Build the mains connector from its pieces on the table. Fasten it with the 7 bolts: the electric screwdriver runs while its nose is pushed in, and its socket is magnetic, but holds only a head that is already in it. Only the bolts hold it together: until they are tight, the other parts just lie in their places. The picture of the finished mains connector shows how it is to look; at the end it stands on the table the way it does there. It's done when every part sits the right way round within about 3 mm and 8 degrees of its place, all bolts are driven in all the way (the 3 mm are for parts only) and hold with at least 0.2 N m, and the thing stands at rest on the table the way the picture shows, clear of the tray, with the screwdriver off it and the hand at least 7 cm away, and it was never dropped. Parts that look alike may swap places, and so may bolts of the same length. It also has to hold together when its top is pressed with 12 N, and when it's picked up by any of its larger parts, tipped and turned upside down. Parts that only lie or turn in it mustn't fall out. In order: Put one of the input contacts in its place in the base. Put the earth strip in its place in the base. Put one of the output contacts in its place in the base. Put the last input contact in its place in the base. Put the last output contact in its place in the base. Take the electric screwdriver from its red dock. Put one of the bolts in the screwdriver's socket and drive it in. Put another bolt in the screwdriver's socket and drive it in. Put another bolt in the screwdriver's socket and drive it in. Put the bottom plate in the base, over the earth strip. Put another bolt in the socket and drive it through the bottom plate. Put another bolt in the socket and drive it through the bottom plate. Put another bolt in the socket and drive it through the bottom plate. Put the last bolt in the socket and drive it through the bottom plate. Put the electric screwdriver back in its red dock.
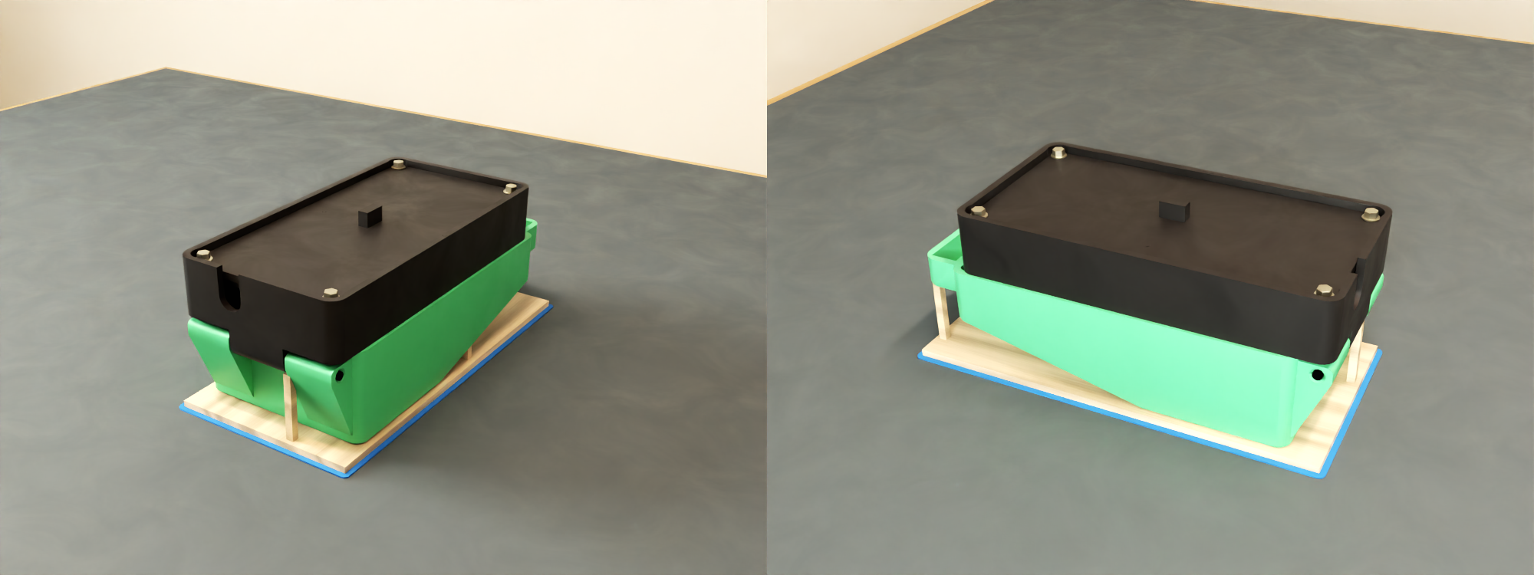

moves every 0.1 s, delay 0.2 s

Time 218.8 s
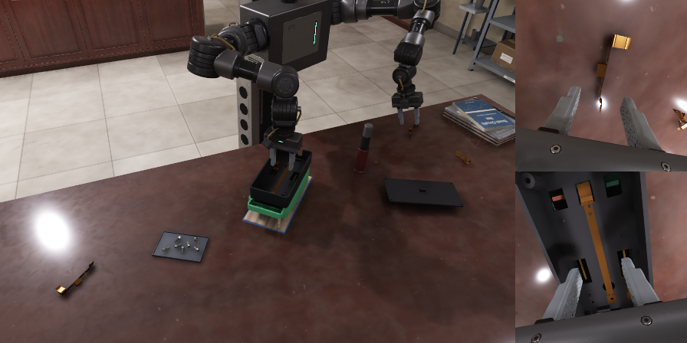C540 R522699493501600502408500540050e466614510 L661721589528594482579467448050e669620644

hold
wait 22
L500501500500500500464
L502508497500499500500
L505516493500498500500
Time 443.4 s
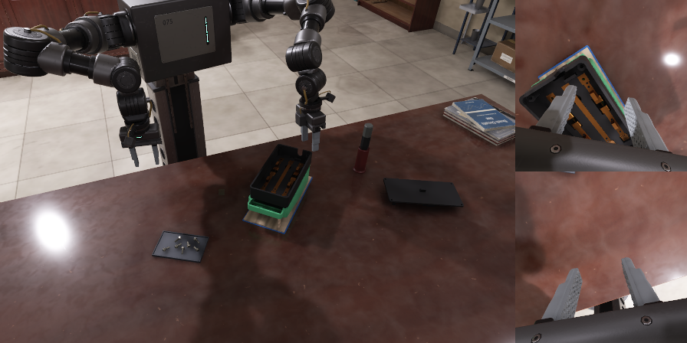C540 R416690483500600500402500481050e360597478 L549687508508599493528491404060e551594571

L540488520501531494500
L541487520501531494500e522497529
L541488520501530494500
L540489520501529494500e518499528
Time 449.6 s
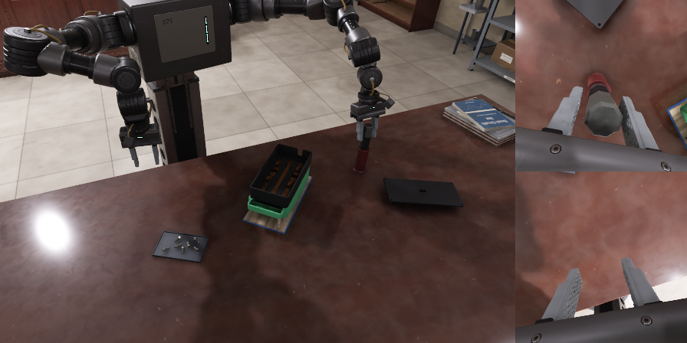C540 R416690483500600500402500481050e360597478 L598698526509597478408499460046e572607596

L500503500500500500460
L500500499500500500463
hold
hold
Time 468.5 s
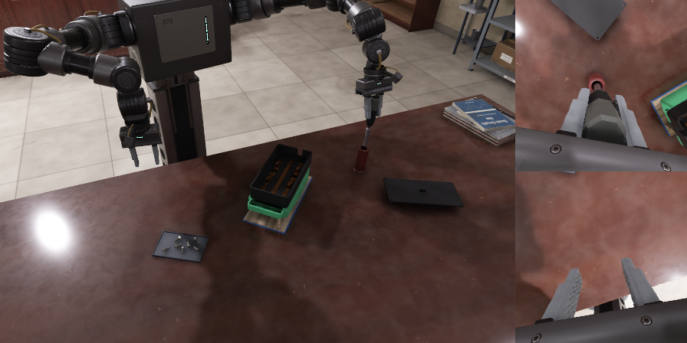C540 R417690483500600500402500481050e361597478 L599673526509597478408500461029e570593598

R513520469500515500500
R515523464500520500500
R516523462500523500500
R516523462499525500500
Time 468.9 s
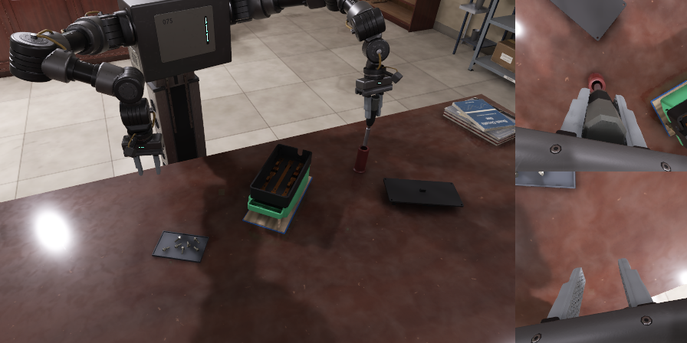C540 R421696474500600500400500497042e366603476 L599673526509597478408500461029e570593598

R516523462499527500500
R516523462499527500500
R515523463499527499500e528519499
R515524463499526499500
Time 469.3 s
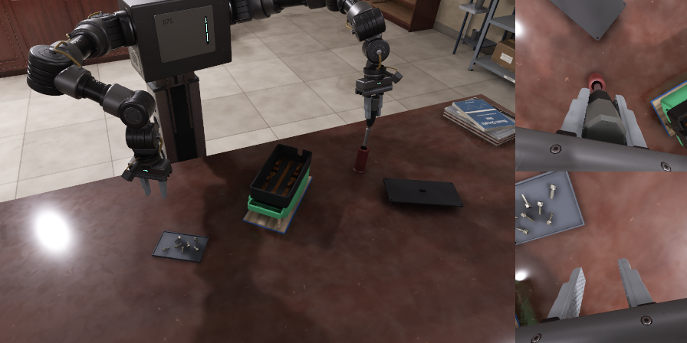C540 R427705458500600501405500531042e376611475 L599673526509597478408500461029e570593598

R516525463499525500500
R515526465499522500500
R514523468499518500500
R510521475499512500500
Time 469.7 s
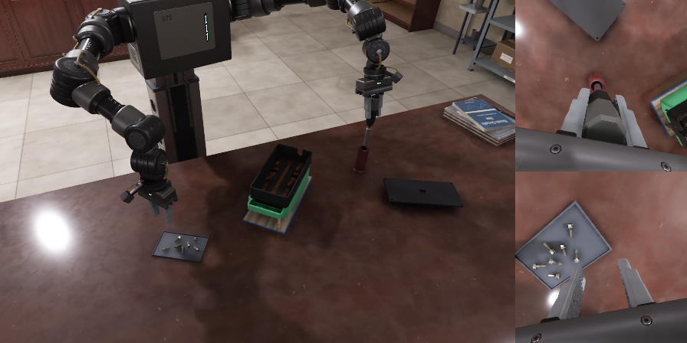C540 R434715444500600501421500562042e391620476 L599673526509597478408500461029e571592598

R507519485499507500500e526521507
R503514492
hold
hold
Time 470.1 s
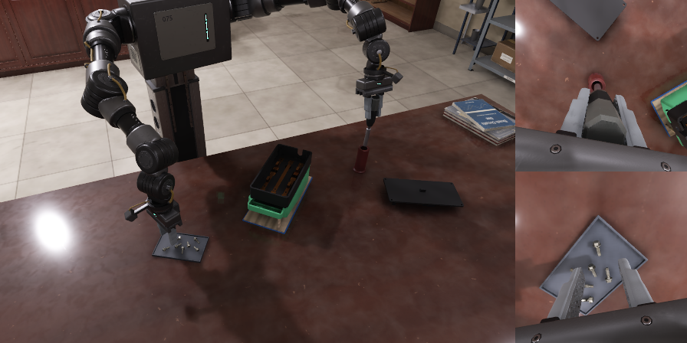C540 R437724435500600500432500573042e402629479 L599674526509597478408500461029e570594598

R500500500
hold
hold
hold
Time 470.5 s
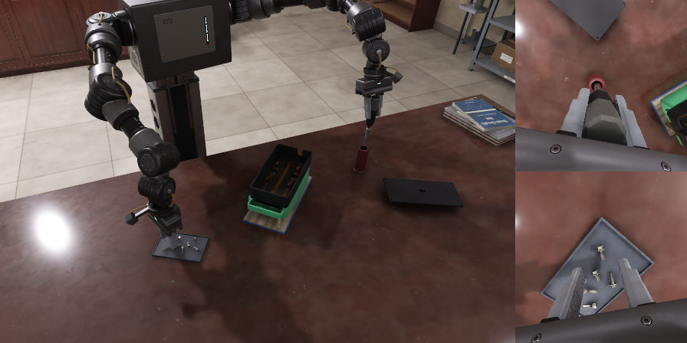C540 R437724434500600500432500573042e402629479 L599673526509597478408500461029e570593598

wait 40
R499500500500500500468
R498502500
R497504500
R496506499
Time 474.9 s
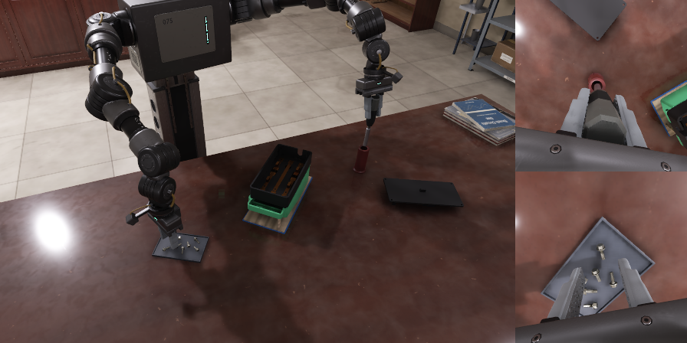C540 R437725434500600500432500573042e402629479 L599673526509597478408500461029e570593598

R496505499
R497505499
R497505499
R497506500
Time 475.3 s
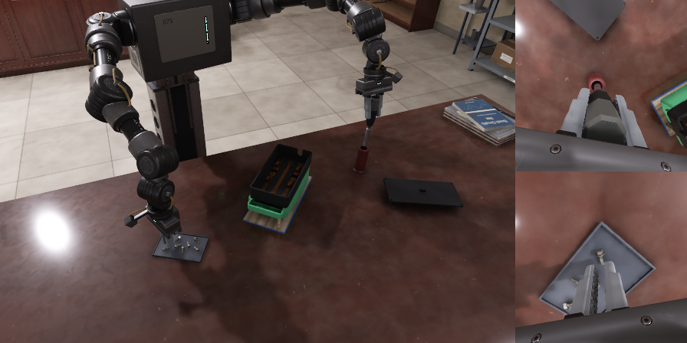C540 R436727434500600500432500573010e402631479 L599673526509597478408500461029e570593598

R499506501
R500505501
hold
R500501500
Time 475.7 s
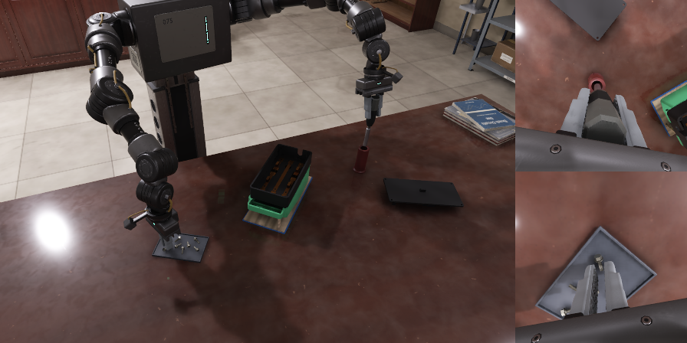C540 R436729434500600500432500573010e402632480 L599673526509597478408500461029e570593598

R500502500
R499503500
R499503500
R500502500
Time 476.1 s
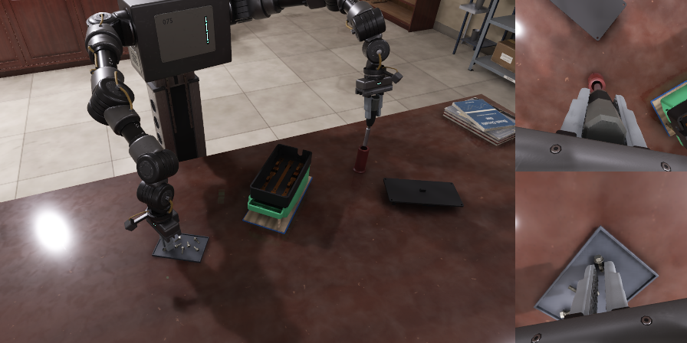C540 R436730434500600500432500573010e403633480 L599673526509597478408500461029e570593598

R500502501
R499502501
R499502501
R499502501
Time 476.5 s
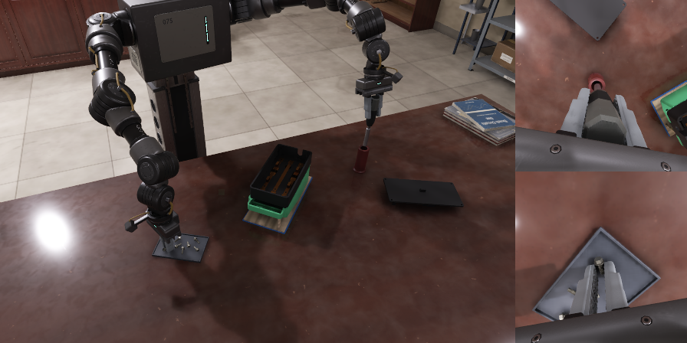C540 R436731434500600500432500573010e403634480 L599673526509597478408500461029e570593598

hold
R500500500
hold
hold
hold
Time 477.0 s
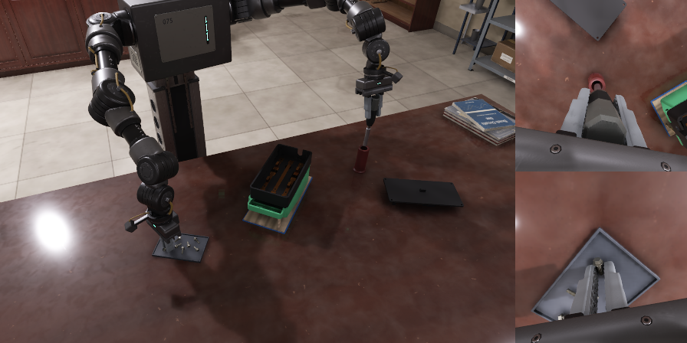C540 R435731434500600500432500573010e403634480 L599673526509597478408500461029e570593598

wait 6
R500500500500500500490
hold
R500500501
hold
R499497500
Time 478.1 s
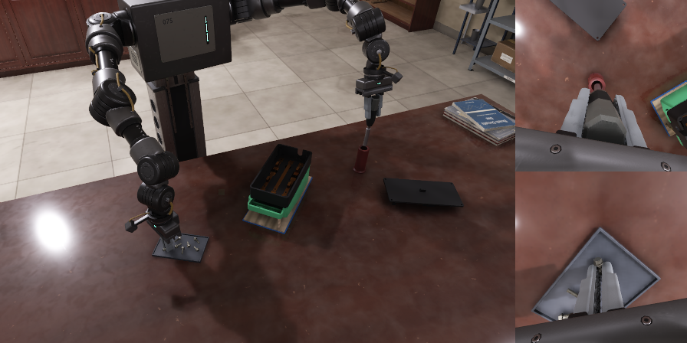C540 R436731434500600500432500573004e403634480 L599673526509597478408500461029e570593598

R499491499
R499484499
R499479500
R499480501
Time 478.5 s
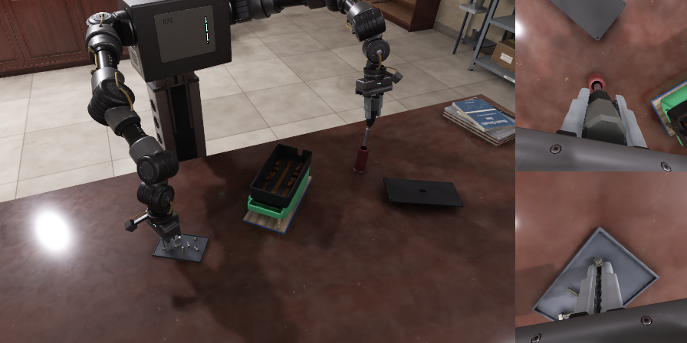C540 R435729434500600500432500573004e402632479 L599673526509597478408500461029e570593598

R499489501
hold
R500500500
hold
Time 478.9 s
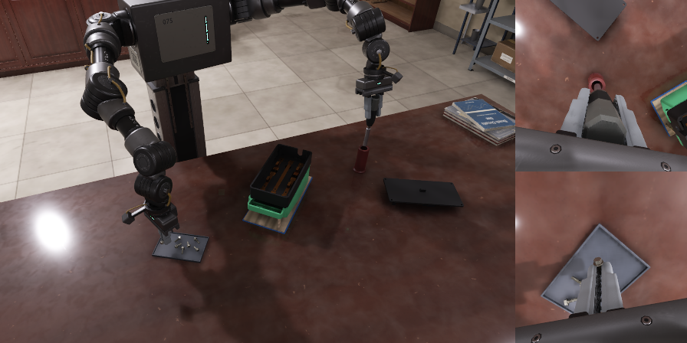C540 R435723434500600500432500573004e400628478 L599673526509597478408500461029e570593598

hold
hold
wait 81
R500500501500499499500
R504500508501495497500 L492497499
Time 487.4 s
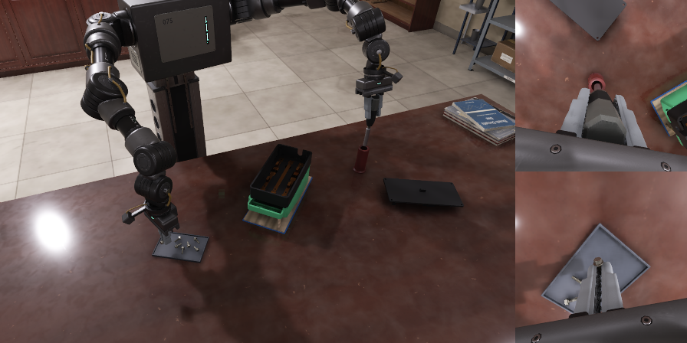C540 R435723434500600500432500573004e400628478 L599673526509597478408500461029e570593598

R509499518502489494500 L483495497
R513498526502481490500 L470492494500501500500
R516497532501474486500 L460490493
R517497533500470484500 L452490492500501500500
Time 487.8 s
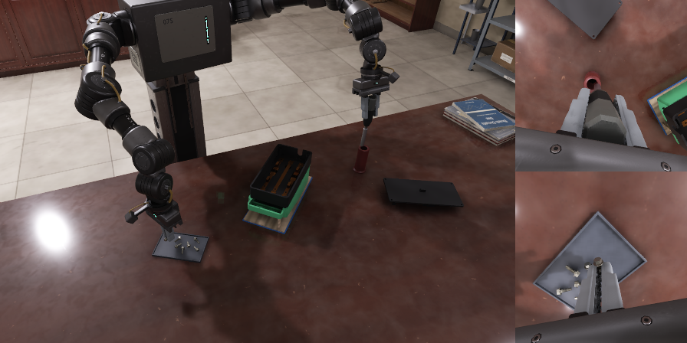C540 R439723440507600502422504563004e393626476 L593672524509597478408500461029e570592598

R517497532499470483500 L450490492500501500500
R517497529498470482500 L451491492500502500500
R516497528496470482500 L452490491
R516497527494470481500e474502500 L451491490501502501500
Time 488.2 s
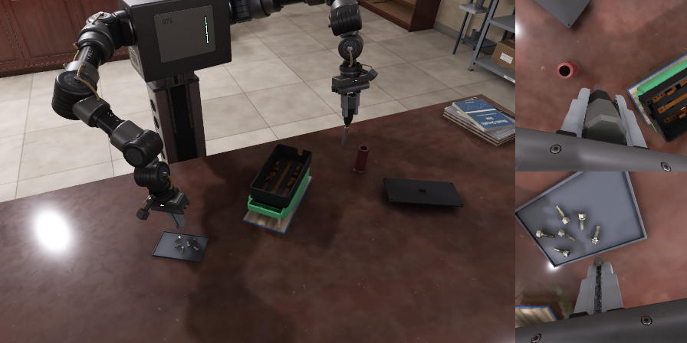C540 R445722452527596507407524527004e379625475 L574668521509597477407500462029e568589597

R515496526493471481500 L451492491501502501500
R514496524492472480500 L450494491e486490483
R514496523490473480500 L450495492500502500500
R514496523488474479500 L450496491500502500500
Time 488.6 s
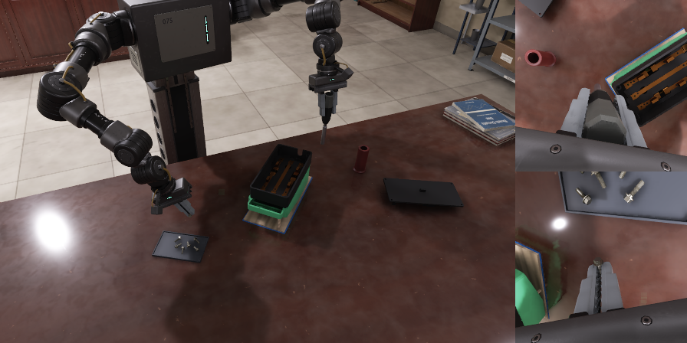C540 R452721463546588513413548486004e370627475 L554666517508597478407500464029e564585590

R514496524487475479500 L450497491500502500500
R514496524486476479500 L450499491500502501500
R514496524485477478500 L450501492500502501500
R513496524483479478500 L450502492500502500500e476496475
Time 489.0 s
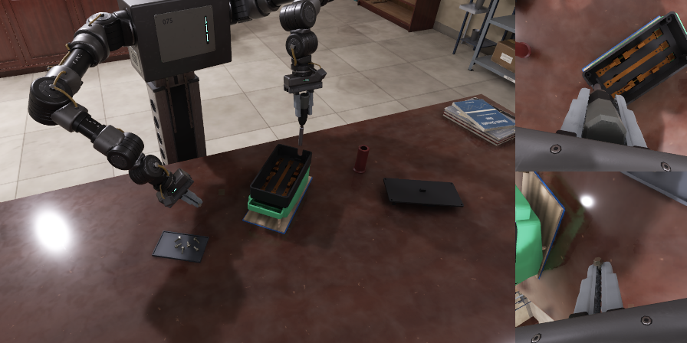C540 R457719472564575518441563449004e363631476 L534665514508597477406500467029e557583582

R513497524482480478500 L450504492500502500500
R513496524481481478500 L450504492500502500500
R513495525480482477500e497517505 L450506492
R514495526479484477500 L451507492500502500500
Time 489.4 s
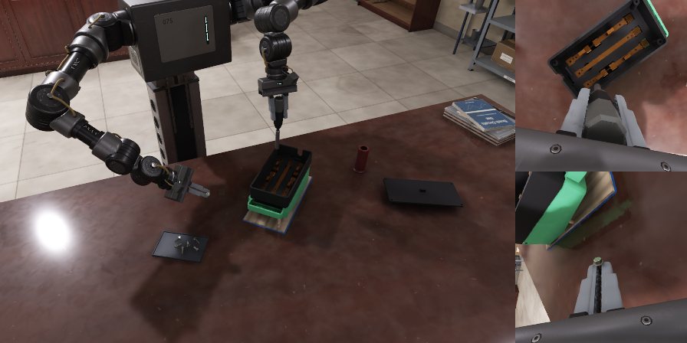C540 R463718481578558523478559422004e359638478 L515666510507597477405500469029e547583571

R514495527478486477500 L453507491
R514495529478487477500 L453508491
R514494530477488477500 L453507492500501501500
R516495531478491478500 L457508493
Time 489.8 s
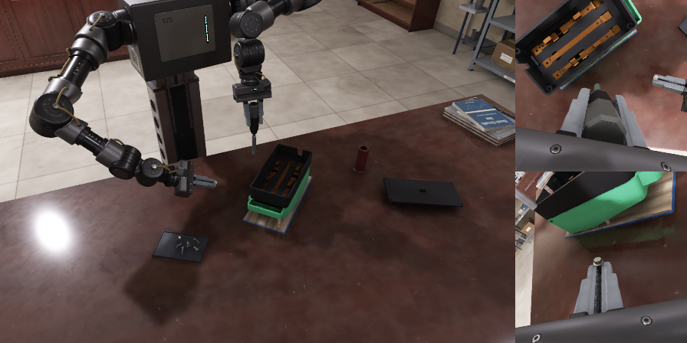C540 R468715492589539525511534407004e359646481 L495670507507597477404500471029e534584561

R518496531480493480500 L464508494500501500500e471504485
R520497525486495486500 L475510496500501500500
R519499517492497492500 L485511498
R513500507 L495509499
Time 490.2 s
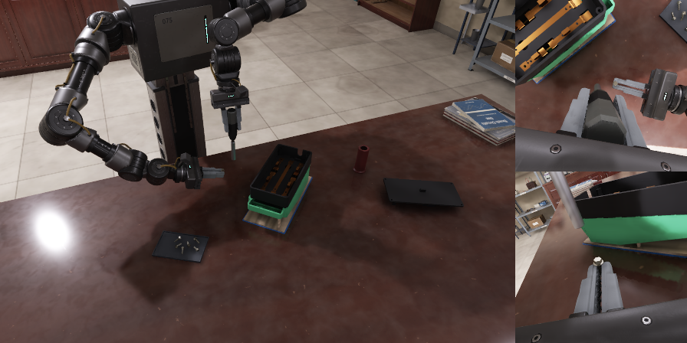C540 R475714504594522527527503404004e363655483 L480674504506597478404500472029e522587554

R506501504e507501500 L499504500
R501500501
L499498501
hold
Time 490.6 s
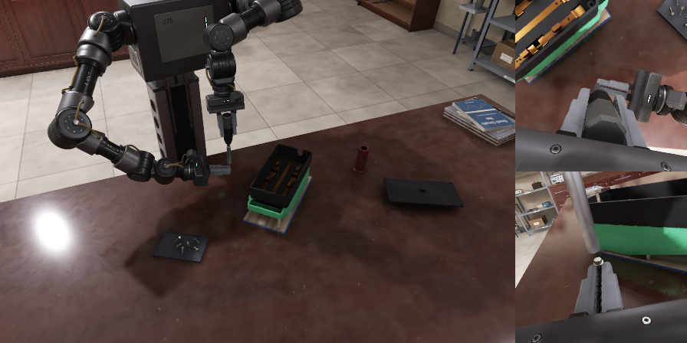C540 R479714505594520527528500404004e366657484 L479676504506597478404499473029e521588553

hold
hold
hold
hold
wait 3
